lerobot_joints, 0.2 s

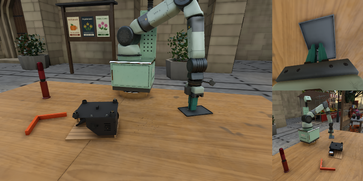R joints -75 57 -12 112 49 15 86, 177 363 20, -1 3 -100, 92 40 0, 12. Camera 934 229 353, -92 -21 -32, -22 97 0
{"j1.pos": -74.9, "j2.pos": 57.0, "j3.pos": -11.9, "j4.pos": 112.2, "j5.pos": 49.4, "j6.pos": 15.4, "j7.pos": 86.4, "grip.pos": 13}

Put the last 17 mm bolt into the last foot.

{"j1.pos": -74.7, "j2.pos": 57.3, "j3.pos": -11.6, "j4.pos": 112.1, "j5.pos": 49.5, "j6.pos": 15.1, "j7.pos": 86.2, "grip.pos": 13}
